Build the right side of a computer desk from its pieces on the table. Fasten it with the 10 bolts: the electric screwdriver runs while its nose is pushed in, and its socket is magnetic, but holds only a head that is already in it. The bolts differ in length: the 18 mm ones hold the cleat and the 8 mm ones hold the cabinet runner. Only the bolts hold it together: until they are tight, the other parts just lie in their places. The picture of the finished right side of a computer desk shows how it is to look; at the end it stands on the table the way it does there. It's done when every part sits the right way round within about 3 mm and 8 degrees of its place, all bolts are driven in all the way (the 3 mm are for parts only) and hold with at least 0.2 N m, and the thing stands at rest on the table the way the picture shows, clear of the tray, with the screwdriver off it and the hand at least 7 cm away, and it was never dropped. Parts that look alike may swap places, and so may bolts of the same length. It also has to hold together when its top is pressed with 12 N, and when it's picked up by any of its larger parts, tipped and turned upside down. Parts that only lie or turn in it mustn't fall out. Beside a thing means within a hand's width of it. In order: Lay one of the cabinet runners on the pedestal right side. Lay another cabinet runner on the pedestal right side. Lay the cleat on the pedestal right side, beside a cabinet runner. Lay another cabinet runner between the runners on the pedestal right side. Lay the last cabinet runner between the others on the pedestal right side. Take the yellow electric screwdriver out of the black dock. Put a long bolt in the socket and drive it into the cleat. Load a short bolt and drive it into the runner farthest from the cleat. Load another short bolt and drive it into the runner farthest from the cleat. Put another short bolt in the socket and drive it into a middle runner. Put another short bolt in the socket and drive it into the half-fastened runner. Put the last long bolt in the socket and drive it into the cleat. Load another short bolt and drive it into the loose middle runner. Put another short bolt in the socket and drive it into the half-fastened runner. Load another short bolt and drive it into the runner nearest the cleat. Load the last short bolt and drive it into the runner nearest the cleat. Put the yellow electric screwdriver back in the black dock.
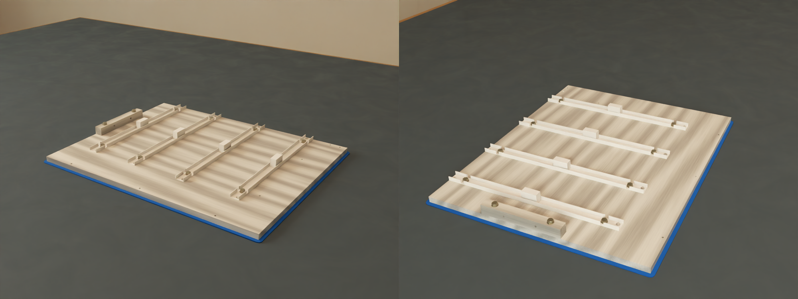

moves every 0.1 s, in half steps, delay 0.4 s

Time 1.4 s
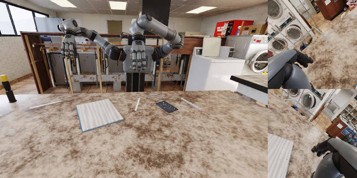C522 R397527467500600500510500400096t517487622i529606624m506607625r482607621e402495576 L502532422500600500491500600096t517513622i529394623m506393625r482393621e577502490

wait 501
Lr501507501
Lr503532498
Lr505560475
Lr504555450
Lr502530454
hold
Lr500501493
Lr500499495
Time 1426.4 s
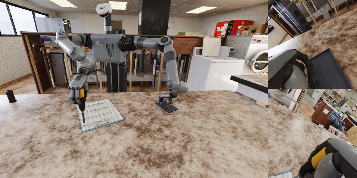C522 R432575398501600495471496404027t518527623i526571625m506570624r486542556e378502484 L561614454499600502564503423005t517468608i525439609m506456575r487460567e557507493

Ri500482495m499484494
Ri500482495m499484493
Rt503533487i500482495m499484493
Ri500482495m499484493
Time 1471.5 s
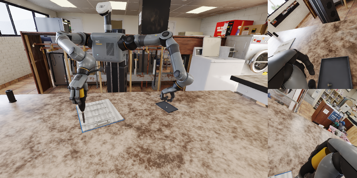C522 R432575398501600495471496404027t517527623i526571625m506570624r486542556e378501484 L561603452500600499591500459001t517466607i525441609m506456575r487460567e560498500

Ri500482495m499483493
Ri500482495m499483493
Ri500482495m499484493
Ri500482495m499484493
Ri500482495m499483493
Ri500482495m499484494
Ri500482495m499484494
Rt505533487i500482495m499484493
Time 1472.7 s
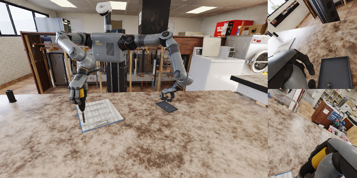C522 R432575398501600495471496404027t517527623i526571625m506570624r486542556e378501484 L561603452500600499591500459001t517466607i525441609m506456575r487460567e560498500

Ri500482495m499484494 L499500502
Ri500482495m499484494 L502510501500502500500
Ri500482495m499484494 L504522502500506500500
Ri500482495m499484494 L505534504500508500500
Ri500482495m499484494 L506540505498510499500
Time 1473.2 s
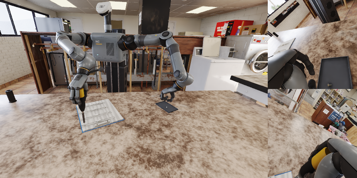C522 R432575398501600495471496404027t517527623i526571625m506570624r486542556e378501484 L561603452500600499591500459001t517466607i525441609m506456575r487460567e560498500

Ri500482495m499484493 L505534503498510499500
Ri500482495m499484493 L502522501500506500500
Ri500482495m499484494 L499510502
Ri500482495m499484494 L499502502
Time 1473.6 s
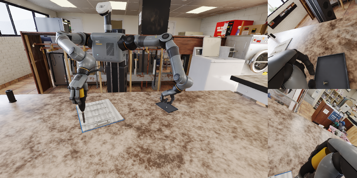C522 R432575398501600495471496404027t517527623i526571625m506570624r486542556e378501484 L562610452500600499589500454001t517466607i525441609m506456575r487460567e560503498

Ri500482495m499484494
Ri500482495m499484494
Ri500482495m499484494
Ri500482495m499484494
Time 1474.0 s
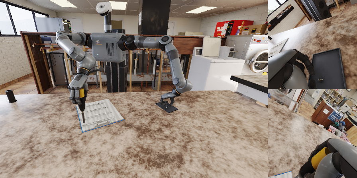C522 R432575398501600495471496404027t517527623i526571625m506570624r486542556e378501484 L562613452500600499587500451001t517466607i525441609m506456575r487460567e559505496

Ri500482495m499484494
Ri500482495m499484494
Ri500482495m499484494
Ri500482495m499484494
Rt503533487i500482495m499484494
Ri500482495m499484494
Ri500482495m499484493
Ri500482495m499483493
Ri500482495m499483493
Rt505533487i500482495m499483493
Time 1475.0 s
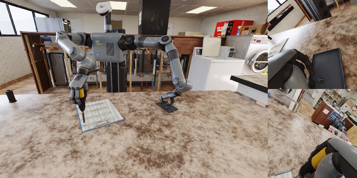C522 R432575398501600495471496404027t517527623i526571625m506570624r486542556e378501484 L562613452500600499587500452001t517466607i525441609m506456575r487460567e559505496

Ri500482495m499483493
Ri500482495m499483493
Ri500482495m499484493
Ri500482495m499484493
Ri500482495m499484494
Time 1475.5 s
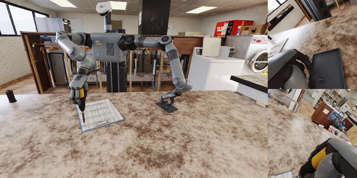C522 R432575398501600495471496404027t517527623i526571625m506570624r486542556e378501484 L562613452500600499587500452001t517466607i525441609m506456575r487460567e559505496

Ri500482495m499484494
Ri500482495m499484494
Ri500482495m499484494
Ri500482495m499484494
